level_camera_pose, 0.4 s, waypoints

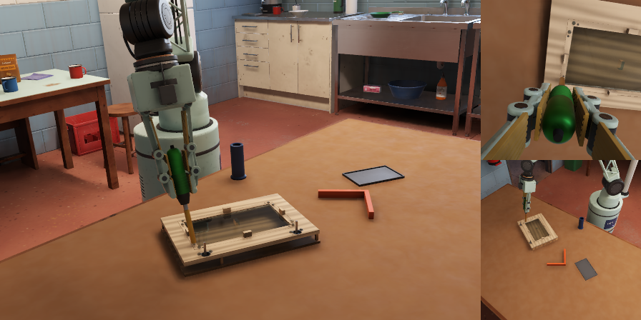R -146 407 970, 13 97 -20, 93 -5 36, 31. Base. Camera 574, -2 35 94, 100 5 0
R463602492513597480593495536031 B500500500

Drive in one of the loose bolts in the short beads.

R467601488504600492594499535020
